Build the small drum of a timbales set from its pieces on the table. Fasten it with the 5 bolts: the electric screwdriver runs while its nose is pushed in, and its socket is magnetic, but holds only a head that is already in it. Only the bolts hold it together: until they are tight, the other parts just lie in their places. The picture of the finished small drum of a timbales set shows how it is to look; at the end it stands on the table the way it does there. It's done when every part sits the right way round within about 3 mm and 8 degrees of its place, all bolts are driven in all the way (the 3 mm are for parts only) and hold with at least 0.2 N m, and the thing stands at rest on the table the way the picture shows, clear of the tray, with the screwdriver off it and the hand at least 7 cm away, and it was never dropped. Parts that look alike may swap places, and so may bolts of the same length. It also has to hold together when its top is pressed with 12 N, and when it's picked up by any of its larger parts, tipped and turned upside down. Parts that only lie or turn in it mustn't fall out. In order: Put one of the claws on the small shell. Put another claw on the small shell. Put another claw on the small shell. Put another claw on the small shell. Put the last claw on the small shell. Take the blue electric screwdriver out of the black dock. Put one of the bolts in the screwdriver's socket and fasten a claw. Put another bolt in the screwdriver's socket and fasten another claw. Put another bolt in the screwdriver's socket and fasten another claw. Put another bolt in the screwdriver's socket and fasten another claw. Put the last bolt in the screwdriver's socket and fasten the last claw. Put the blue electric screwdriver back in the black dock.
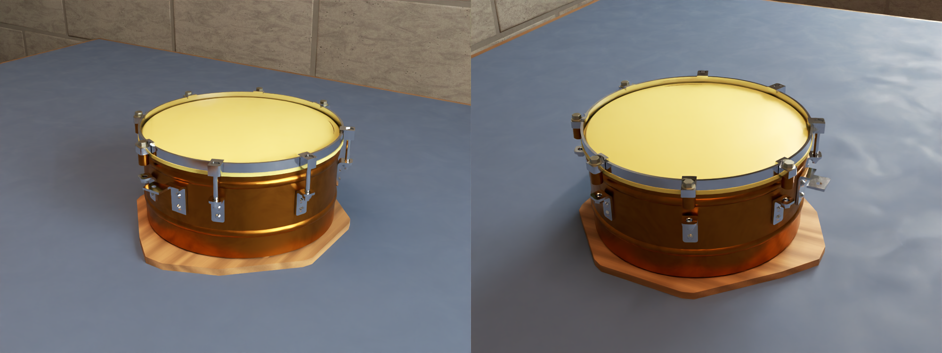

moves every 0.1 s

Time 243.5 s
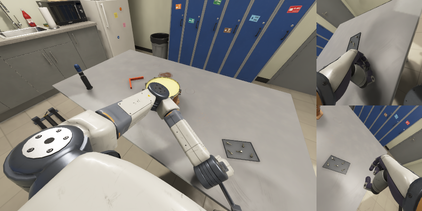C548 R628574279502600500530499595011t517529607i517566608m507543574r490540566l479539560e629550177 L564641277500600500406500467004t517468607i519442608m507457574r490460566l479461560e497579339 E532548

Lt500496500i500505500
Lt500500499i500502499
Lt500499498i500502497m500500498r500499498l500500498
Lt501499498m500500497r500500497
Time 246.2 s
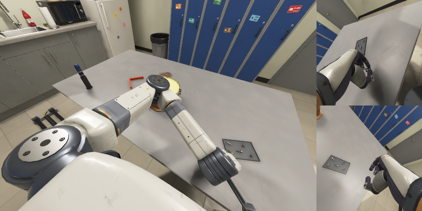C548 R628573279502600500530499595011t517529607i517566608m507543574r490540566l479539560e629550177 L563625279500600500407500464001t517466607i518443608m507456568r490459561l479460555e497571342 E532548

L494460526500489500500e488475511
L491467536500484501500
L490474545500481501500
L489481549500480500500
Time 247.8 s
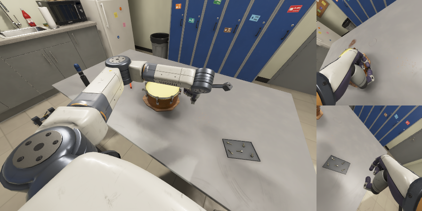C548 R628573279502600500530499595011t517529607i517566608m507543574r490540566l479539560e629550177 L545604361500600499488499401001t517466607i518444608m507456568r490459561l479460555e461557355 E532548

L489497550501482500500
L489498551500481500500e500496500
L490499551500481500500
L490500552501482500500
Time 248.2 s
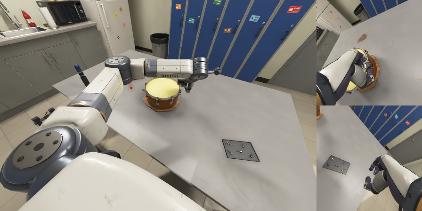C548 R628574279502600500530499595011t517529607i517566608m507543574r490540566l479539560e629550177 L541604383500600499516499401001t517466607i518444608m507456568r490459561l479460555e461557355 E532548

L489502552501481500500
L489503553501481500500
L490504549501483500500
L490505544501484500500e520498497
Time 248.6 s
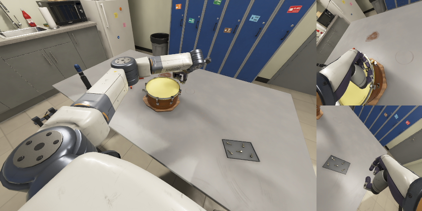C548 R628574279502600500530499595011t517529607i517566608m507543574r490540566l479539560e628550177 L536605404500600499541499409001t517466607i518444608m507456568r490459561l479460555e466558354 E532548

Re501504501 L493507533501489500500
L495508521501494500500e511501498
Re501506502 L498509510
L500505505
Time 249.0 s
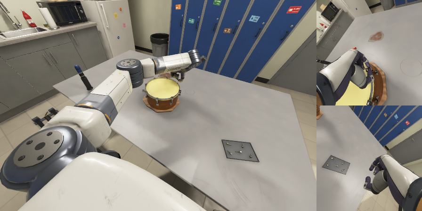C548 R628575279502600500530499595011t517529607i517566608m507543574r490540566l479539560e629551177 L534609413500600499549499413001t517466607i518444608m507456568r490459561l479460555e471558353 E532548

L500507501
L502503500
hold
hold
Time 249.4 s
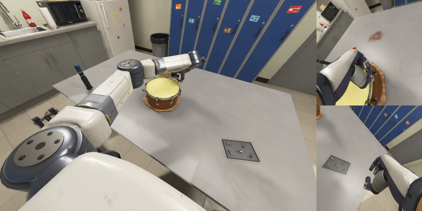C548 R628574279502600500530499595011t517529607i517566608m507543574r490540566l479539560e629551177 L534610413500600500549500413001t517466607i518444608m507456568r490459561l479460555e472560353 E532548

L500501500
hold
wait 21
Lt500499499
hold
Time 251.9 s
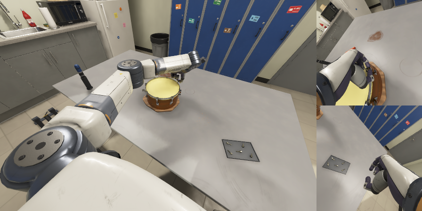C548 R628574279502600500530499595011t517529607i517566608m507543574r490540566l479539560e629551177 L534610413500600500549500413001t517466607i518444608m507456568r490459561l479460555e472560353 E532548

hold
hold
hold
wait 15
L499500500502498496500
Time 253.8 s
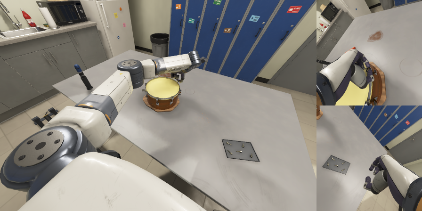C548 R628574279502600500530499595011t517529607i517566608m507543574r490540566l479539560e629551177 L535610413501600500549500413001t517466607i518444608m507456568r490459561l479460555e472560353 E532548

L498501500504497491500
L497503500505498489500e478502503
Re500500500 L498503500506499489500
L498502499505500491500
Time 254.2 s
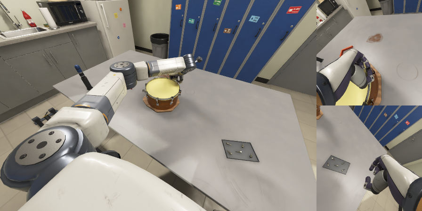C548 R628575279502600500530499595011t517529607i517566608m507543574r490540566l479539560e629551177 L534612413516598508551499414001t517466607i518444608m507456568r490459561l479460555e464561354 E532548

L498503498503500493500
L499500499
L498501500
L499501500
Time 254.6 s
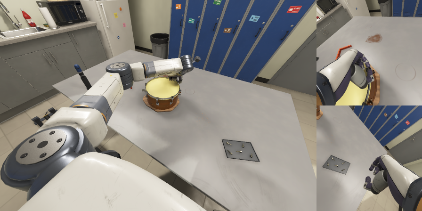C548 R628574279502600500530499595011t517529607i517566608m507543574r490540566l479539560e629551177 L534612413520597510551498414001t517467607i518444608m507456568r490459561l479460555e460563354 E532548

L500503500
L500504500
L500503500
L500502500
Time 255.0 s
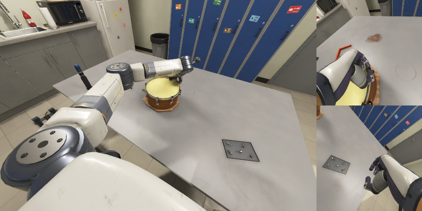C548 R628574279502600500530499595011t517529607i517566608m507543574r490540566l479539560e629551177 L534613413520597510551498414001t517467607i519444608m507456568r490459561l479460555e460563354 E532548

L500503500
hold
hold
hold
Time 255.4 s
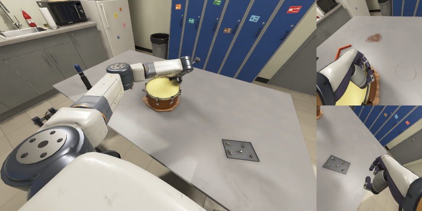C548 R628574279502600500530499595011t517529607i517566608m507543574r490540566l479539560e629551177 L534613413520597510551498414001t518466606i518444608m507456568r490459561l479460555e460563354 E532548

hold
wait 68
Li501503499
Lt500499500i500501500
Lt500502500i500498500
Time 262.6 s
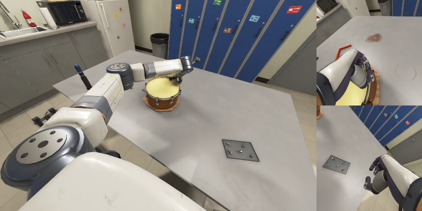C548 R628574279502600500530499595011t517529607i517566608m507543574r490540566l479539560e629551177 L534613413520597510551498414001t518466606i519443609m507456568r490459561l479460555e460563354 E532548

Lt500504501i499496500
Lt500507501i499491499m500500501r500500501
Lt500507501m500500503r500500502l500500502
Lt500503499i499494499m500500504r500501503l500501503
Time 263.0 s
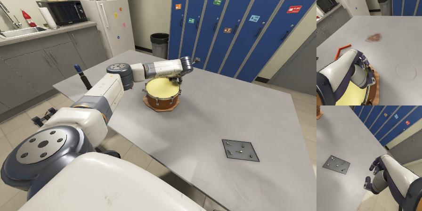C548 R628574279502600500530499595011t517529607i517566608m507543574r490540566l479539560e629551177 L534613413520597510551498414013t517474607i518435608m507457570r490459562l478460556e460564354 E532548

Lt500498499i500499500m500500504r500501503
L500498500r500500502l501501502
L500493500r500500502
L500488500l500500501
